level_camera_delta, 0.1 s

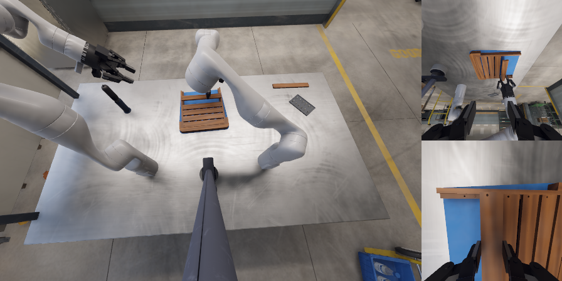R -20 719 595, -2 99 -12, 11 -12 -99, 34. L -352 459 484, 71 71 4, -6 0 100, 53. Camera 800, 0 93 36, 100 0 0

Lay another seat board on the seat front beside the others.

R499507503500501501489 L500500500500500500500
